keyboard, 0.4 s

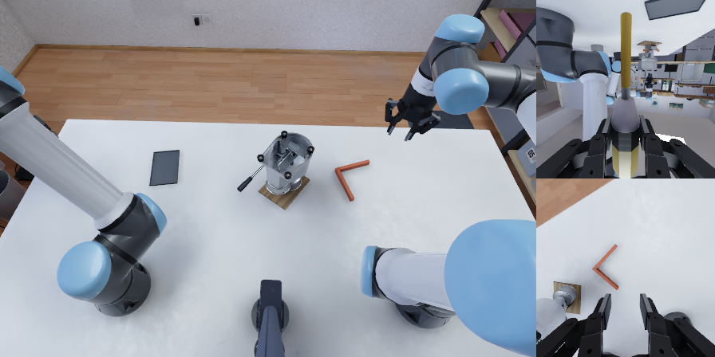R 366 584 525, -1 100 -1, 88 0 -48, 40. L -624 606 510, 96 1 -27, 27 0 96, 34. Camera 850, 0 85 53, 100 0 0

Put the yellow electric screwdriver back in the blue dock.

R> d20 f4 s1 e3 L> a20 f55 s1 q1 x10
